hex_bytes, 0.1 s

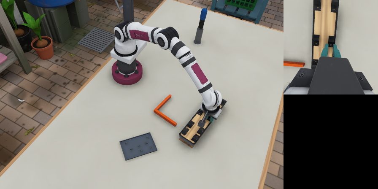R 316 946 626, 21 94 26, 77 0 -63, 16. Camera 1764, 0 78 63, 100 -1 0

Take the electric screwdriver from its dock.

8087F67D2800800800D6C
